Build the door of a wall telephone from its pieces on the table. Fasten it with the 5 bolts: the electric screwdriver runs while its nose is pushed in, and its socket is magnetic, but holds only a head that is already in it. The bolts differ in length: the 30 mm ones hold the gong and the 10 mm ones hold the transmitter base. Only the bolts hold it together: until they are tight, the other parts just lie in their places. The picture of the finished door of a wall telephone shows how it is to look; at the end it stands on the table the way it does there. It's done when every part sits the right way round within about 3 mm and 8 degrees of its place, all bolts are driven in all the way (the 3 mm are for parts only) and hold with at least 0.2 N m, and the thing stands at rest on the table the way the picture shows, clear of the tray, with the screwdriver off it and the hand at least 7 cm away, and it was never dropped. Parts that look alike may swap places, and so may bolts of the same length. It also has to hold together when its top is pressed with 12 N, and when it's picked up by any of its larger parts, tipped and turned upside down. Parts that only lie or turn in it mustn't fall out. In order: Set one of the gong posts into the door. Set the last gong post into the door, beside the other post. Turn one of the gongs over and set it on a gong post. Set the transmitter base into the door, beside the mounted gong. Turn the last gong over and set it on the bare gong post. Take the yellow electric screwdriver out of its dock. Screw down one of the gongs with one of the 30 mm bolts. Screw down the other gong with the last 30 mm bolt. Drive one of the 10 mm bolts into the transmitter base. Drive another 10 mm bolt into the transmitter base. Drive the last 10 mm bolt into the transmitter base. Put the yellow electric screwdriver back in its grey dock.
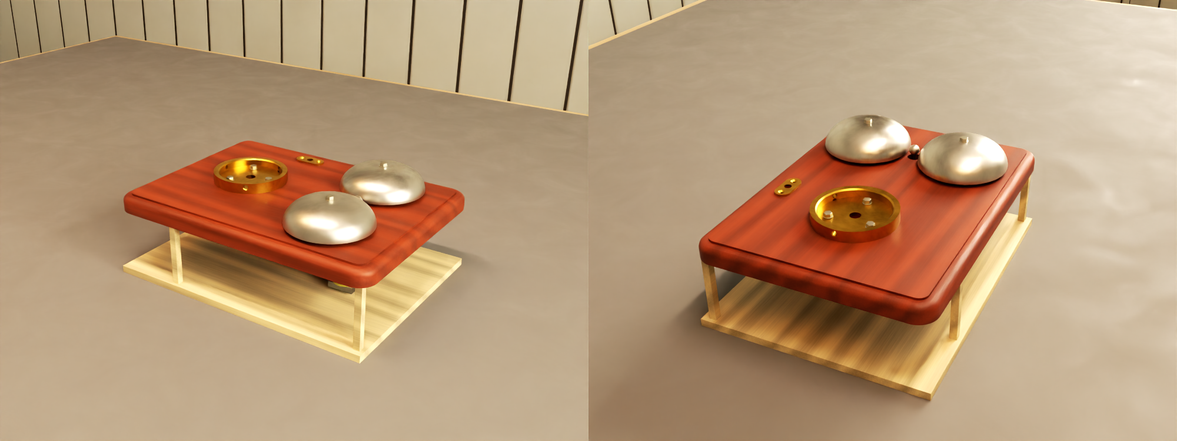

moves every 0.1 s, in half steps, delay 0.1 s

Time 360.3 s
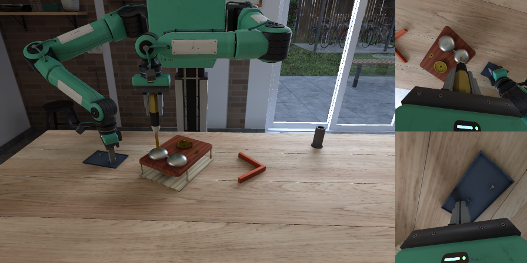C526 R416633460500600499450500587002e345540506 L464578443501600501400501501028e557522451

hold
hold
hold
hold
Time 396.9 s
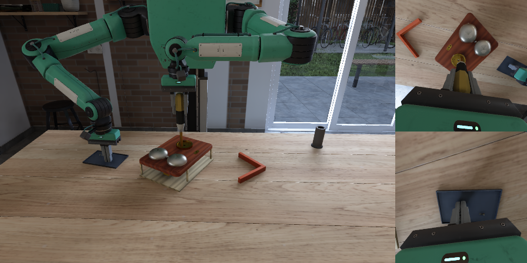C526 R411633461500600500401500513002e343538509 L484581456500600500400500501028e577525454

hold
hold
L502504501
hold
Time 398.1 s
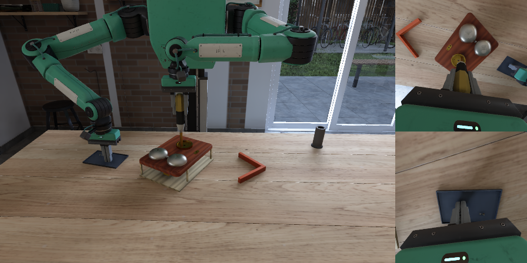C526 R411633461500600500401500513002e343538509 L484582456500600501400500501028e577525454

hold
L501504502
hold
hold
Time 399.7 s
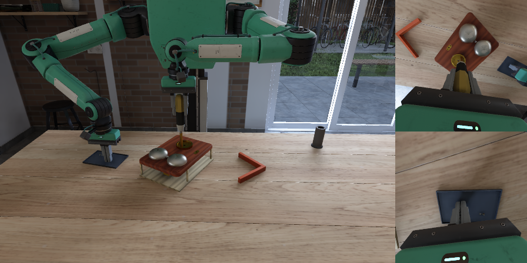C526 R411633461500600500401500513002e343538509 L484582456501600500400501501028e577526454

hold
hold
hold
hold
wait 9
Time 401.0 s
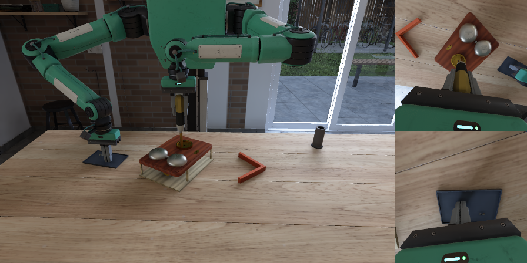C526 R411633461500600500401500513002e343538509 L484583456501600500400501501028e577526454

hold
hold
hold
hold
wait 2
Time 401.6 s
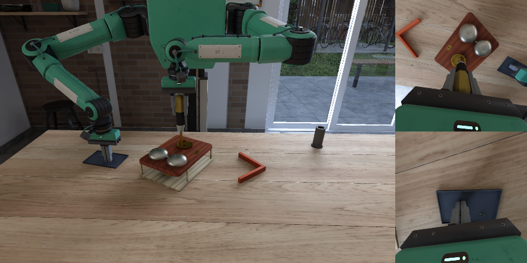C526 R411633461500600500401500513002e343538509 L484583456501600500400501501028e577526454

hold
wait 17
R501496502 L502502501
R499484502500502500500 L501492502
R498472501502508499500 L501478502
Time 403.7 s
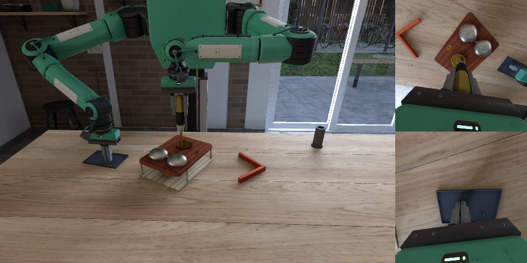C526 R411633461500600500401501513002e343538509 L484582456501600501400501501028e577526454

R495474503509518499500 L499458502494506505500
R494482505513528498500 L496438501487510509500
R494488505516530496500 L475438513482514511500
R494488505521530494500 L449448530479520514500
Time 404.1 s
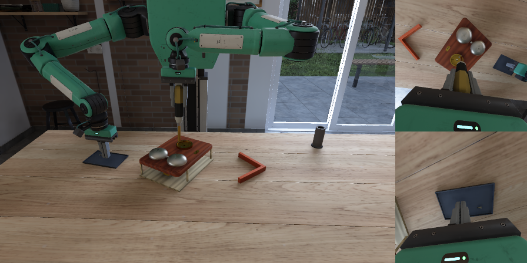C526 R410628461503600507404501528002e341536510 L483573456496600494400496507028e578522454

R494490505523528492500 L426470542477522514500e446484486
R496490505524526491500 L419488546477520514500
R499490504523526486500 L416500548477520514500
R501488504523524486500 L418508550476520516500
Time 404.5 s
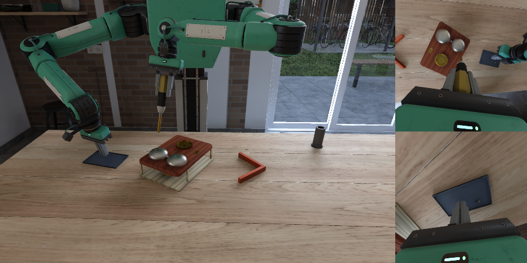C526 R409626462513597522412501548002e342535510 L466568465483596479404489524028e567518451

R501486504524522484500 L418512550476520516500e422510495
R501486504524522482500 L418516550477520514500
R499488504524522482500 L418524548477520514500
R499488504522522482500 L421532547478520516500
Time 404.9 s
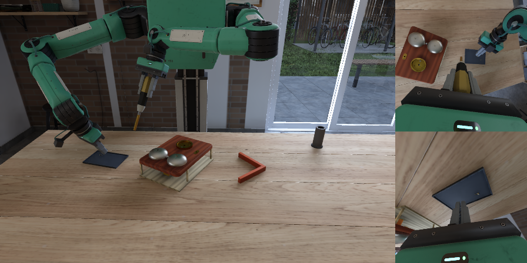C526 R408624463530588536422501563002e341537511 L448572476469589466410484541028e549521450

R501488502520520481500 L428542537479520514500e436528512
R501488502520516483500 L439546521482516511500
R501492502512510489500 L450548506489510507500
L462548495
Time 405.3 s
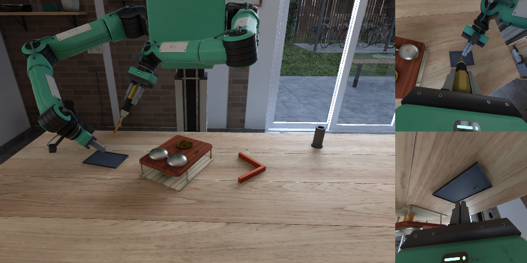C526 R408622463547577543432501573002e341538512 L432581482456580459418483555028e534527453

L472544487e483524509
L480538483
L489522488
hold
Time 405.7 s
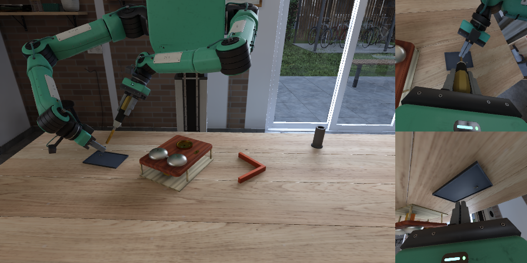C526 R408622463548577543432501574002e341538512 L426591479455579459419483556028e529533455

R502496501
hold
L504498501
hold
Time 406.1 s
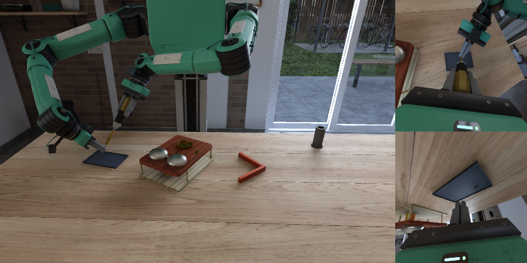C526 R408622463548577543432501574002e341538512 L425591479455579459419483556028e529533455

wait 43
L501496502
L498498501
L498500499
L498502499
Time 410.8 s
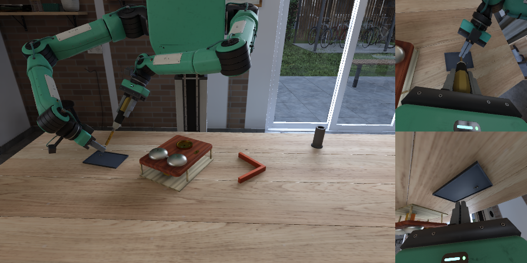C526 R408622463548577543432501574002e341538512 L425592479455579459419483555028e529533456

hold
L500500500
hold
L502500501
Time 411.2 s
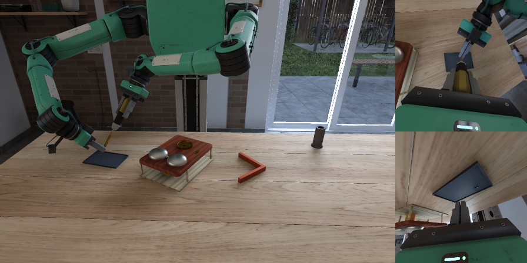C526 R408622463548577543432501574002e341538512 L424592478455579459419483556028e529534456

L502500501
hold
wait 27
L501498502
L505496506
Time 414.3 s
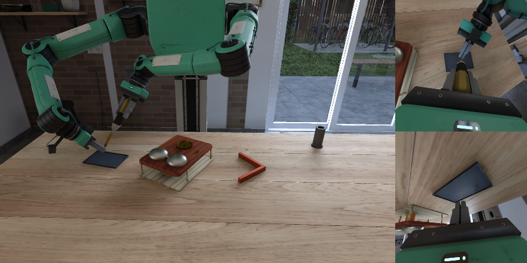C526 R408622463548577543432501574002e341538512 L424593478455579459419483556028e529534456

hold
L501496502
hold
L500498500
